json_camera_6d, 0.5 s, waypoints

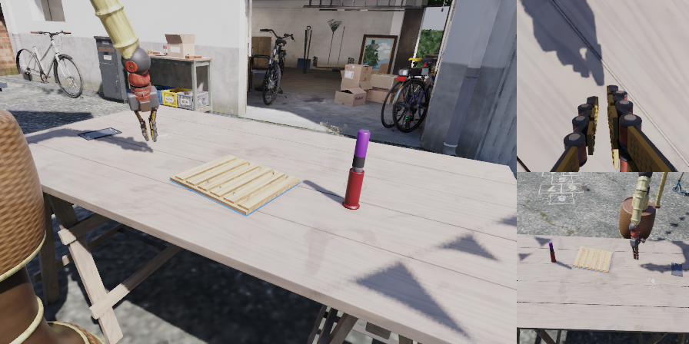R -390 -133 1136, -9 72 69, 91 -23 35, 10. Base. Camera 437, 4 -91 -41
{"arm": {"position": [-0.390, -0.133, 1.136], "rotation": [-0.413, -0.656, 0.632, 0.907, -0.230, 0.354], "gripper": 0.010}, "base": [0.000, 0.000, 0.000]}

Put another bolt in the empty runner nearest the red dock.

{"arm": {"position": [-0.526, -0.192, 1.262], "rotation": [-0.649, -0.442, 0.619, 0.760, -0.359, 0.541], "gripper": 0.010}, "base": [0.000, 0.000, 0.000]}
